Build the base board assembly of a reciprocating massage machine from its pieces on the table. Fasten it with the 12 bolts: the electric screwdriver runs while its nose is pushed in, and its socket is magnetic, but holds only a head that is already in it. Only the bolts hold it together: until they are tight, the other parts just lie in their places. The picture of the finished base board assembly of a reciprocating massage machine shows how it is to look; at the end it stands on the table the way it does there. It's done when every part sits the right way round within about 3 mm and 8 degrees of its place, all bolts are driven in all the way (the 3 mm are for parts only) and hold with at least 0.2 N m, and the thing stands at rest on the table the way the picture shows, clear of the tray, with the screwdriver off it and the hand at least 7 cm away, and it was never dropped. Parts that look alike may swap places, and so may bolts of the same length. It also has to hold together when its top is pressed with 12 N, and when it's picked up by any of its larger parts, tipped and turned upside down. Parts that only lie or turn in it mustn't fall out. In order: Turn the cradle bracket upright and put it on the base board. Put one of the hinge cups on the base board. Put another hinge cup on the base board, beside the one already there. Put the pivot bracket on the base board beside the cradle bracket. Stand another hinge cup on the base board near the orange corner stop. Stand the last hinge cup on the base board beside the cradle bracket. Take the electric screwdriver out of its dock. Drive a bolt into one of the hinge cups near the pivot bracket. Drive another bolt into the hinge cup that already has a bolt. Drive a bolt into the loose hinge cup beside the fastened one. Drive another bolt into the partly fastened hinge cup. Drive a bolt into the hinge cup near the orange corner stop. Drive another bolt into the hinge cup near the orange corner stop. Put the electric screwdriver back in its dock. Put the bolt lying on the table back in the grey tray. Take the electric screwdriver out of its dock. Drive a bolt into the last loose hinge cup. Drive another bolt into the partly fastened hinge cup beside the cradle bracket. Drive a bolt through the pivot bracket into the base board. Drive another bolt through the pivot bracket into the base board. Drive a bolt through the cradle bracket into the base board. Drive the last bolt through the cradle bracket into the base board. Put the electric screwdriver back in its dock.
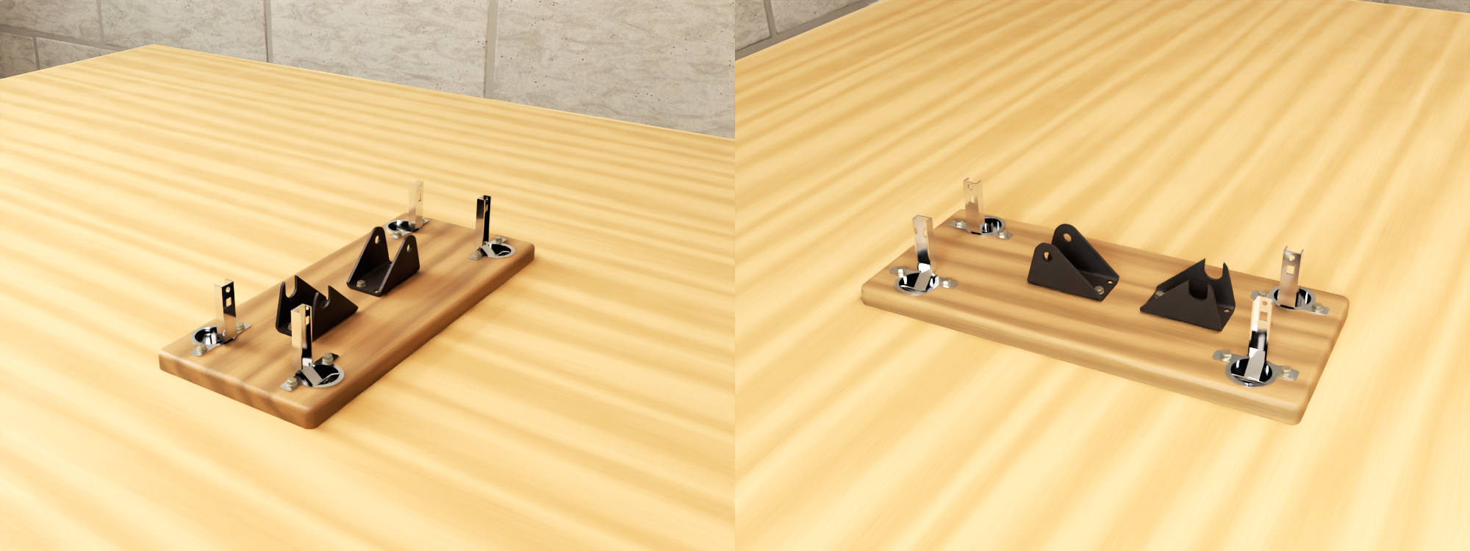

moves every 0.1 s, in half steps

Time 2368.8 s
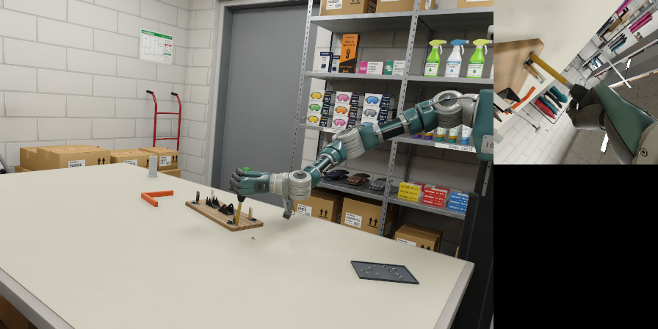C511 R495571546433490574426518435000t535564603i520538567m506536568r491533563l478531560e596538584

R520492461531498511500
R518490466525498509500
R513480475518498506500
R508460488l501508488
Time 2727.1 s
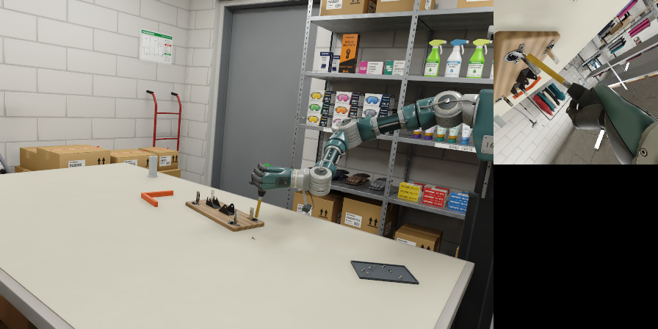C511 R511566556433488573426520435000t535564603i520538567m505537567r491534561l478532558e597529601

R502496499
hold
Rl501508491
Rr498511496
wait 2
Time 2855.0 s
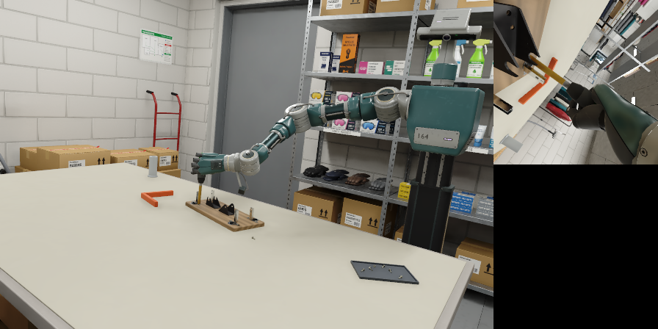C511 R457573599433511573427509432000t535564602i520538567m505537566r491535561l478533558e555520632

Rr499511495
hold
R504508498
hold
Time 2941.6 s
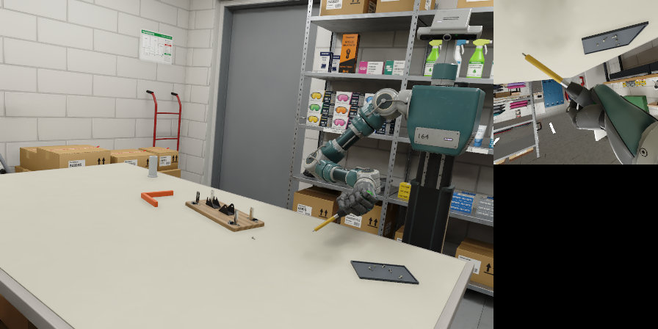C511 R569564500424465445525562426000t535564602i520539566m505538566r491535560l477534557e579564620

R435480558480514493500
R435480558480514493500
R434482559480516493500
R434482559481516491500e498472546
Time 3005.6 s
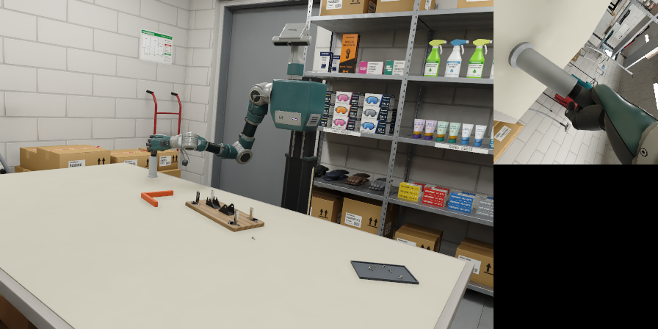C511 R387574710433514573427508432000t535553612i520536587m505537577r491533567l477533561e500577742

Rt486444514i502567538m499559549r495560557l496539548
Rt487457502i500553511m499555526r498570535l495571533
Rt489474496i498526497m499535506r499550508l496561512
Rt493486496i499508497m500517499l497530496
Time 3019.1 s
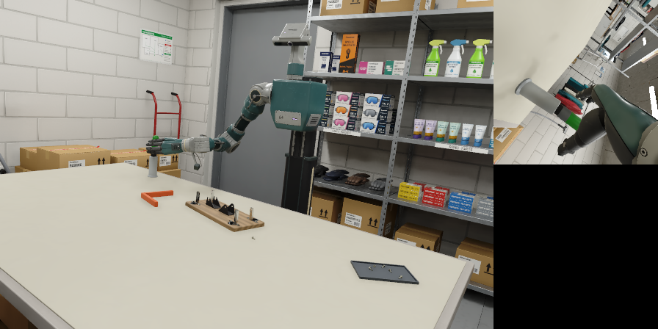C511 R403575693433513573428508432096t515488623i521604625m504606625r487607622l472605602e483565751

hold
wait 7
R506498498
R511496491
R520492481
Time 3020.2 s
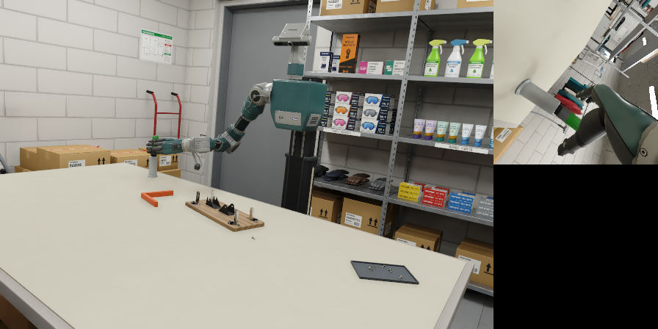C511 R404574692433514573428508431096t515488623i521604625m504606625r487607622l472605602e483566750

R531490470
R537488460
R537488454497500497500
R532490447489500489500
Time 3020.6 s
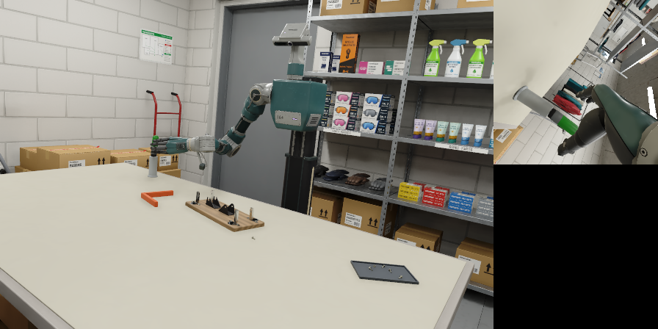C511 R411572684433515572428508431096t515488623i521604625m504606625r487607622l472605602e484570743

R523490442481498480500
R512490436473498472500
R505494435466498467500e490516430
R502496434463496464500
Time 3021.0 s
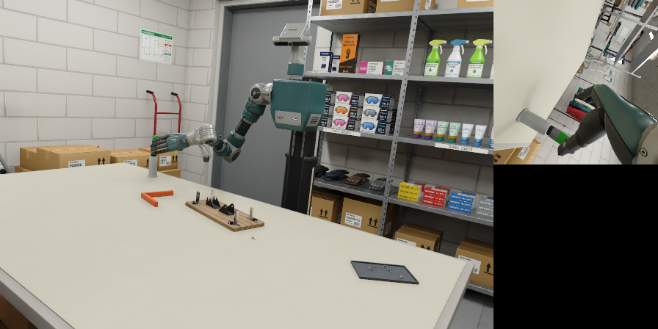C511 R414572670438541566430509429096t515488623i521604625m504606625r487607622l472605602e484575729

R500494435463496464500
R500494435465496463500
R502496432465496463500
R502496432463496464500
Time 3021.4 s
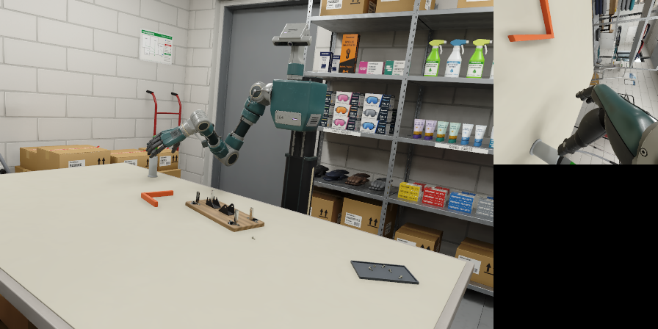C511 R414573655452573549435508425096t515488623i521604625m504606625r487607622l472605602e482576712

R502496434463496464500
R502496434463496464500
R500498435464498465500
R499498435464498465500
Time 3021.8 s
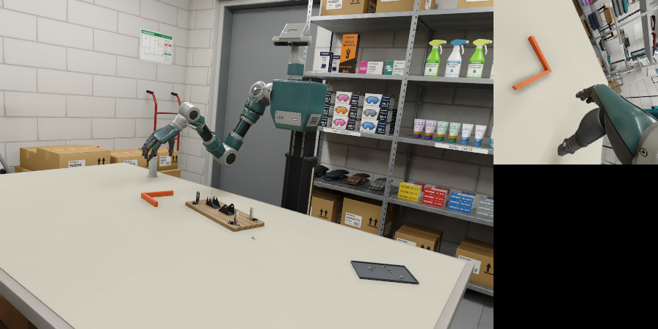C511 R415573639475594525438505421096t515488623i521604625m504606625r487607622l472605602e481575697

R499498437465496465500e487484460
R501500445470496469500e479484481
R500500463478498479500
R501498478486500488500
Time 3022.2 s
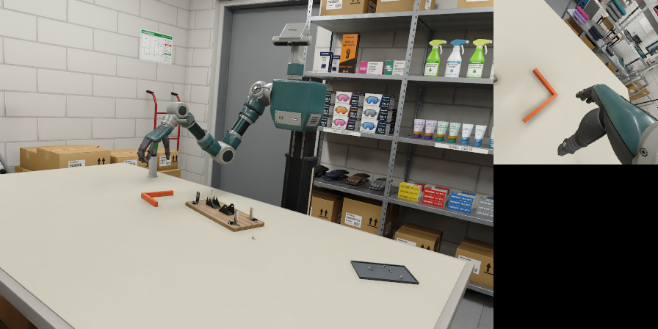C511 R415574626497600503441501419096t515488623i521604625m504606625r487607622l472605602e478572691

hold
R503498497497500499500
hold
R503500501
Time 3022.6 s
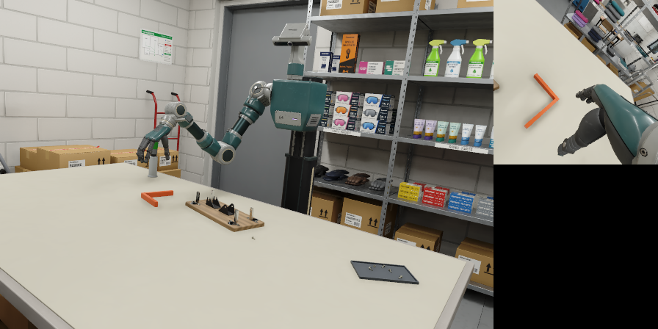C511 R415574625500600500441500419096t515488623i521604625m504606625r487607622l472605602e479571690

hold
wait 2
Rm500498500
Ri498502499m500481498r500489501l500497502
Ri496502499m500452484r500464495l502475507
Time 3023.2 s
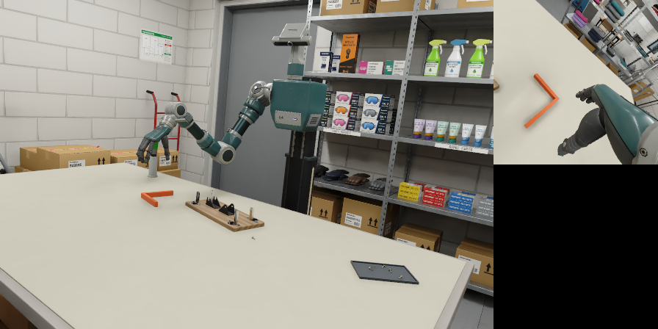C511 R415574625499600500441500419096t515488623i521604625m504601625r487605622l472604602e479572690

Ri495502499m502443459r502440471l505446497
Rm502460453r503447447l507438469
Rm502484466r503471451l505460455
Ri499500500l502487463
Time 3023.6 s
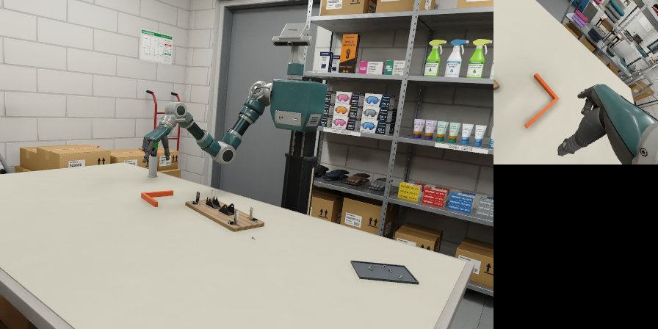C511 R415574625499600500441500419073t515487623i516606624m506545579r490540575l479538579e479572690

Rm500499496l500500484
Rr500500498l500502495
Rl500501497
hold
Rt500508502i500497501l501500498
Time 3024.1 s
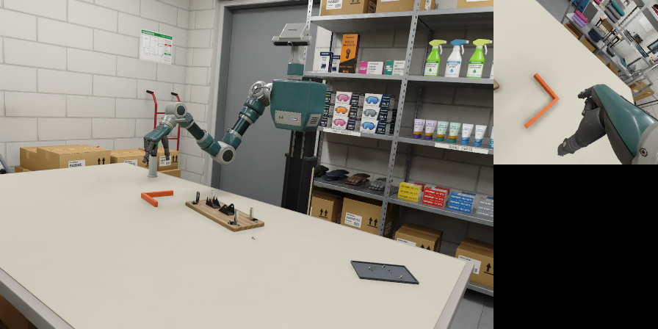C511 R415574625499600500441500419072t515488623i515606624m506544575r490540567l478539561e479572690

Rt500514502i500492502
Rt500515500i500489502
Rt500512496i500488500
Rt500510491i500489495
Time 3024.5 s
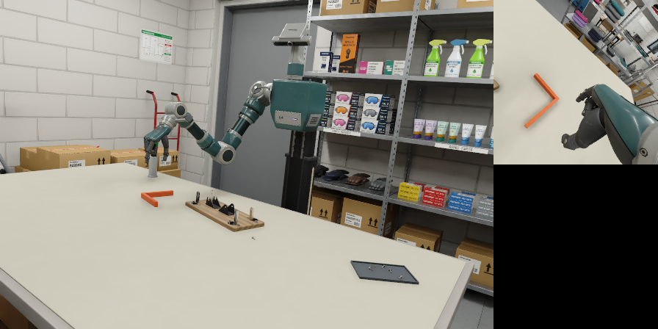C511 R415574625499600500441500419047t516505622i515592625m506544575r490540567l479539560e479572690

Rt501512484i500490490
Rt500509486i500488483
Rt501511490i501489486
Rt500511496i501490492
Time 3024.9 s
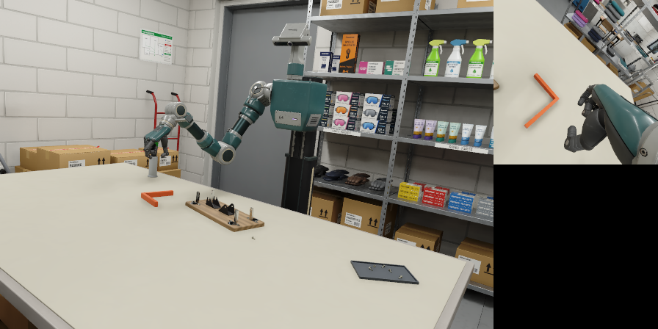C511 R415574625499600500441500419029t516517608i516578609m506544575r490540567l479539560e479572690

Rt501510499i501490498
Rt501509500i502488500
Ri502488500
Ri501495500
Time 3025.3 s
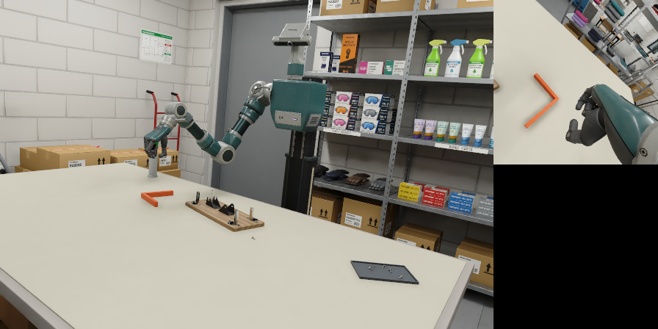C511 R415574625499600500441500419009t518529607i518563608m506544575r490540567l479539560e479572690

Rt500505500i500495500
Rt500502500i500499500
Rt500499498i501494498m500500498r500500498l500500499
Rt501506496i502488495m500500497r500500497l500500497
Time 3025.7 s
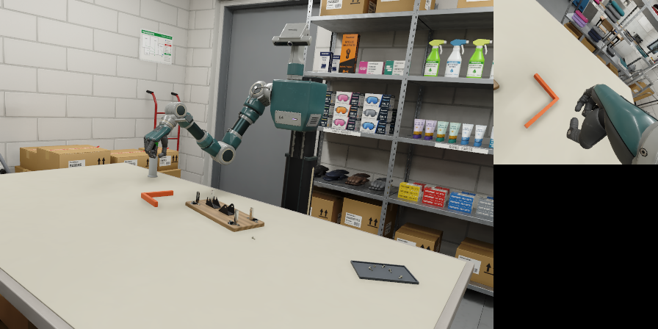C511 R415574625499600500441500419005t518531606i519559607m506544573r490540566l479539559e479572690

Rt501511494i502485492m500500497r500500497
Rt501510496i502491495m500500497r500500497l501500497
Rt499498503i498509504m500500503r500500502l500500502
Rm500500503r500500502l500500502
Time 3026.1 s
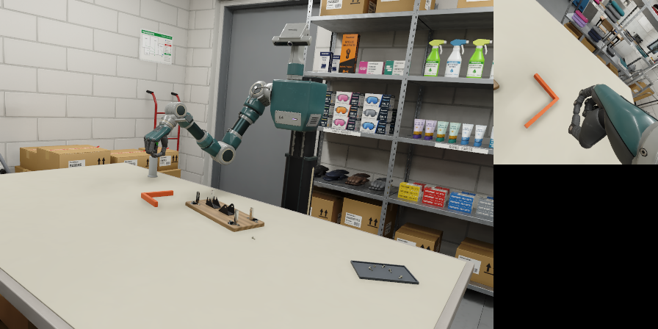C511 R415574625499600500441500419000t518537604i521554605m506543572r490540564l479539558e479572690

hold
Rr500501501l500500501
Ri499501501
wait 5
B500502500
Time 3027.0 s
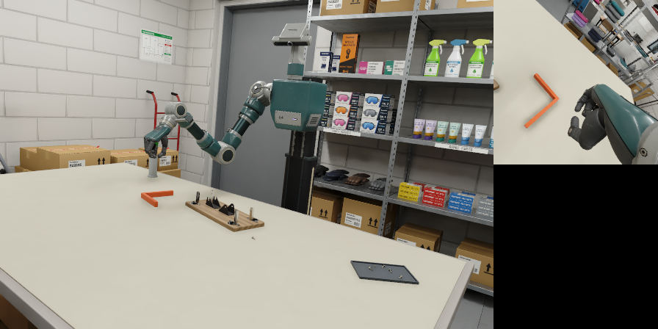C511 R415574625499600500441500419002t517534606i518560608m506544574r490540566l478539559e479572690

B501508500
B503515500
B504523500
B505531500
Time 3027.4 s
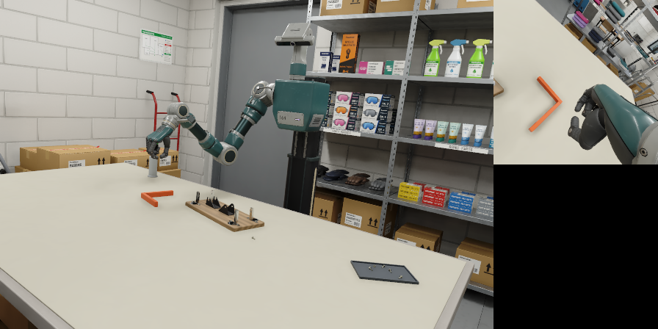C511 R419574621500600500441500419002t517534606i518560608m506544574r490540566l478539559e483572685

B506538500
B507544500
B508549500
B509555500
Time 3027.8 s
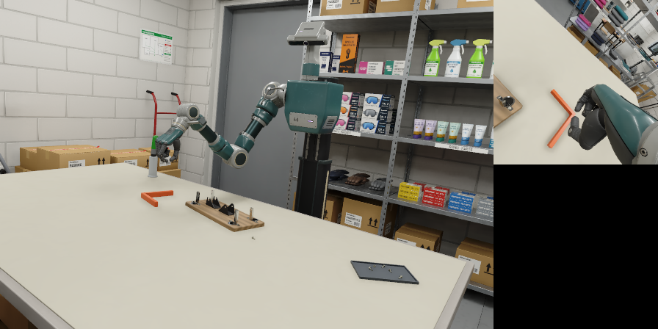C511 R431574609499600500441500419002t517534606i518560608m506544574r490540566l478539559e496572672

B510559500
B510563500
B510566500
B511568500
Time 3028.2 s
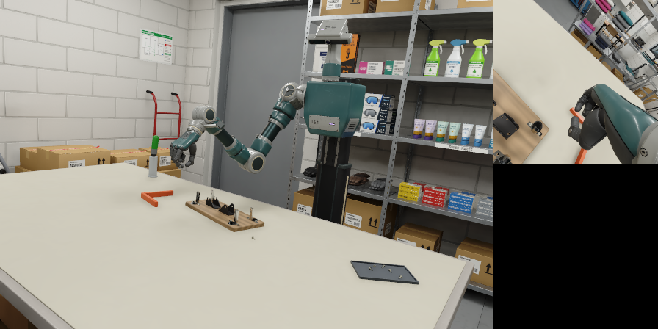C511 R452574587499600500441500419002t517534606i518560608m506544574r490540566l478539559e515572652

B511569500
B511570499
B512570499
B512568500
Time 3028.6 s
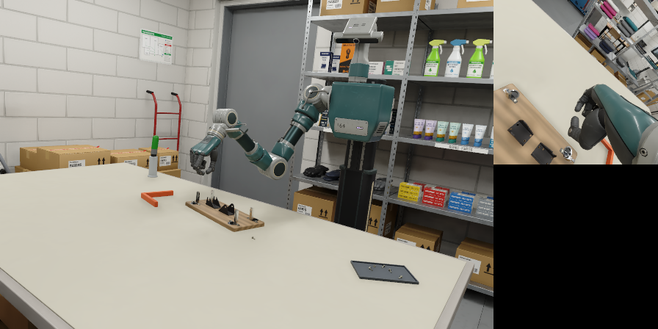C511 R473574565499600500441500419002t517534606i518560608m506544574r490540566l478539559e536572629

B511566500
B510563500
B510560500
B509556500
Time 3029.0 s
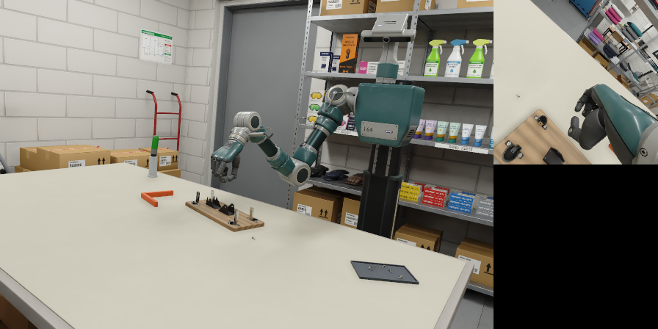C511 R492574544499600500441500419002t517534606i518560608m506544574r490540566l478539559e556572609

B508551500
B507545500
B506538500
B505532500
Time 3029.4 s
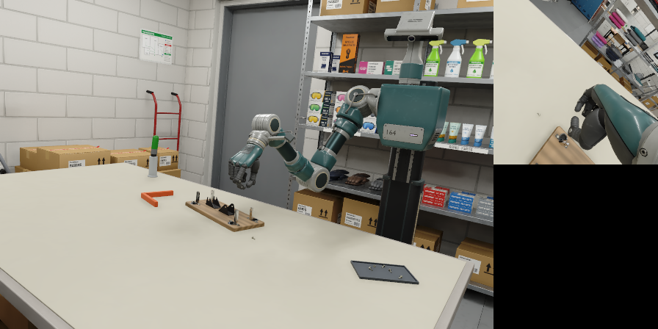C511 R507574529499600500441500419002t517534606i518560608m506544574r490540566l478539559e570572594

B504525500
B503517500
B501509500
hold
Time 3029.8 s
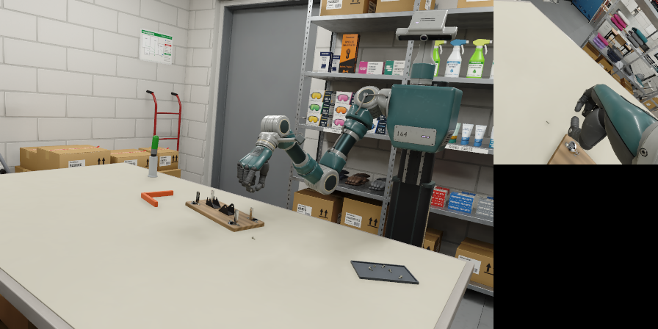C511 R512574523499600500441500419002t517534606i518560608m506544574r490540566l478539559e576572588

hold
hold
hold
hold
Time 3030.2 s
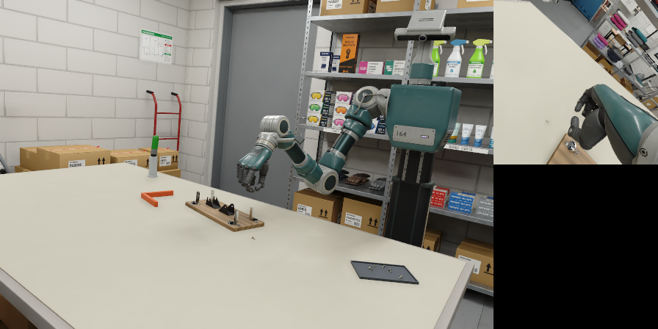C511 R512574524500600500441500419002t517534606i518560608m506544574r490540566l478539559e576572588

hold
hold
hold
hold
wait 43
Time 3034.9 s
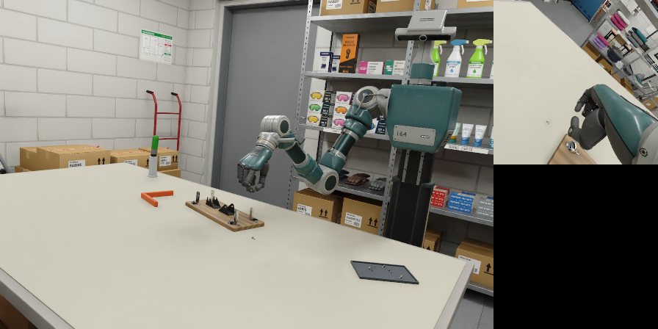C511 R512574523499600500441500419002t517534606i518560608m506544574r490540566l478539559e576572588

Re478494529
Re455486558
Re448480568
Re447474564
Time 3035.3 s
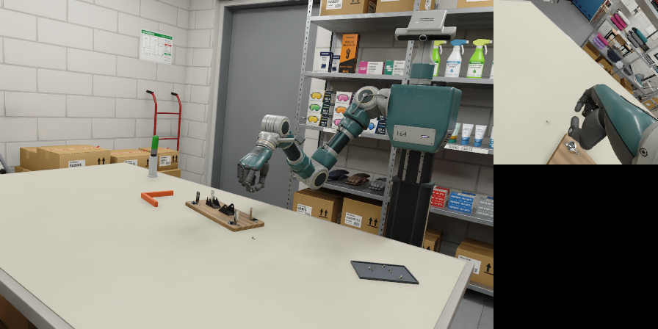C511 R512574523499600501441500419002t517534606i518560608m506544574r490540566l479539559e568569598

Re448468561
Re449460559
Re450454556
Re450450552
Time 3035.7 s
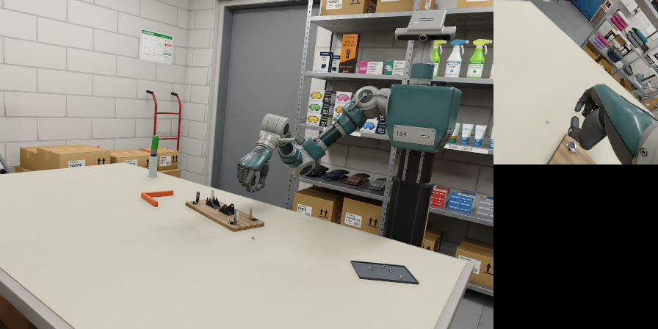C511 R512574523499600501441500419002t517534606i518560608m506544574r490540566l479539559e557561611

Re454448546
Re461452536
hold
hold
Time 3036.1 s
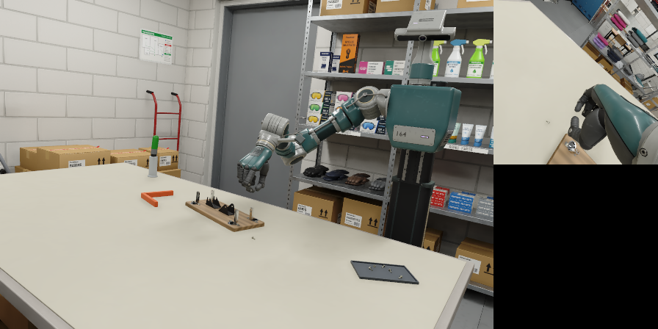C511 R512574523499600500441500419002t517534606i518560608m506544574r490540566l479539559e549552618

hold
hold
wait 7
R503502501
R504512500
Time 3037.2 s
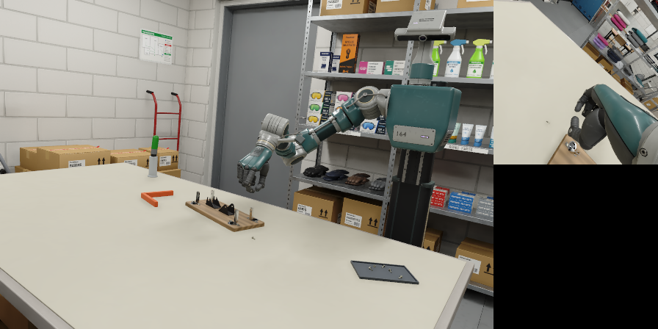C511 R512574523499600500441500419002t517534606i518560608m506544574r490540566l479539559e550552618

R506528498
R506546498
R507558497
R507564497
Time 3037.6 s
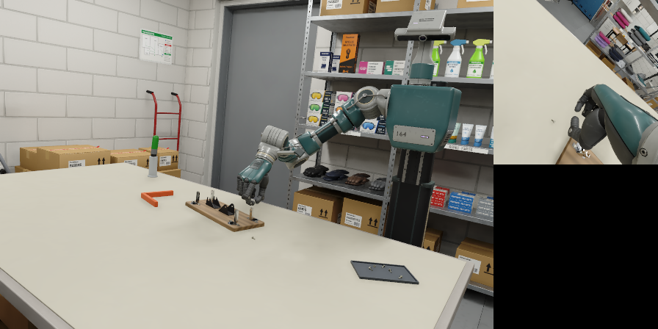C511 R513585522500600500441500419002t517534606i518560608m506544574r490540566l479539559e552555619

R507566495
R507564495
R507554497
R507538497
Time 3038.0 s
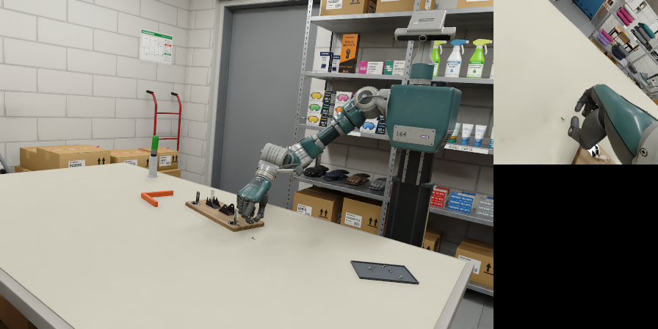C511 R514598521500600500441500419002t517534606i518560608m506544574r490540566l479539559e556559619

R504522498
hold
hold
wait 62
R503500501
